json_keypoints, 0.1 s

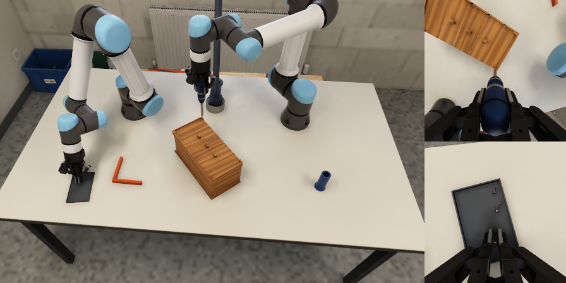R 513 -566 30, 35 -4 -94, -12 -99 0, 7. L 229 -45 337, 1 0 -100, -38 -93 0, 34. Camera 1195 72 1197, -62 -5 -78, -8 100 0
{"right": {"points": [470.5, -560.6, 142.7, 514.3, -552.1, 30.4, 511.1, -579.1, 30.4]}, "left": {"points": [227.0, -44.8, 456.9, 218.5, -69.7, 336.8, 238.7, -20.0, 337.0]}}

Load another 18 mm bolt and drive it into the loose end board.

{"right": {"points": [470.5, -560.6, 142.5, 514.3, -551.4, 30.3, 511.0, -579.8, 30.3]}, "left": {"points": [226.9, -43.7, 456.9, 220.3, -65.2, 337.0, 236.9, -24.4, 336.9]}}
